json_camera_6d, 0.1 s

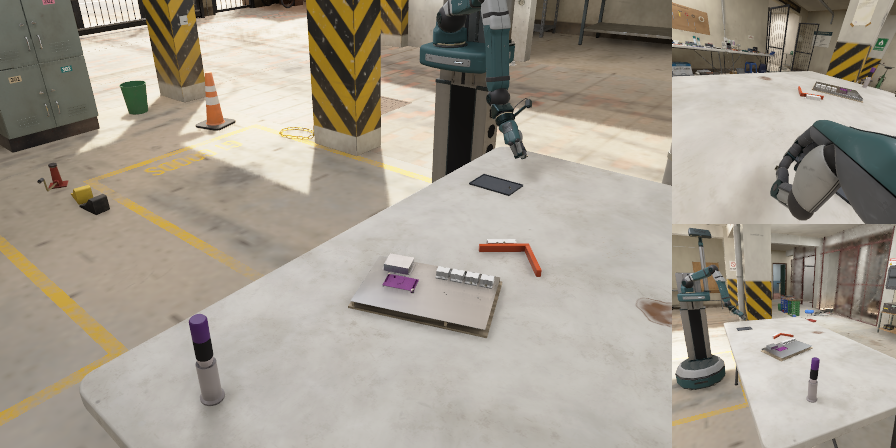R 641 -222 1929, 52 83 23, -37 46 -81, 0, tips 18 39 106, 19 52 108, 7 44 69. Base. Camera 815, -4 -88 -48
{"arm": {"position": [0.641, -0.222, 1.929], "rotation": [0.773, -0.333, -0.540, -0.370, 0.455, -0.810], "gripper": 0.000, "thumb": [0.018, 0.039, 0.106], "index": [0.019, 0.052, 0.108], "middle": [0.007, 0.044, 0.069]}, "base": [0.000, 0.000, 0.000]}

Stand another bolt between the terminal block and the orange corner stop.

{"arm": {"position": [0.642, -0.222, 1.929], "rotation": [0.772, -0.333, -0.541, -0.370, 0.456, -0.809], "gripper": 0.000, "thumb": [0.018, 0.042, 0.104], "index": [0.019, 0.049, 0.106], "middle": [0.007, 0.044, 0.068]}, "base": [0.052, 0.001, 0.028]}
